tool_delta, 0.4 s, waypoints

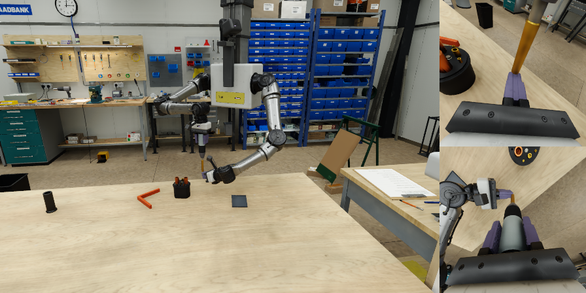R -101 405 1320, 0 100 0, -89 0 45, 37. L -89 605 1309, -71 31 64, 67 0 74, 0. Base. Camera 689, 0 32 95, 100 1 0

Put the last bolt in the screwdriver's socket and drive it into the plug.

R500500499500500500463 L500499500500500500501
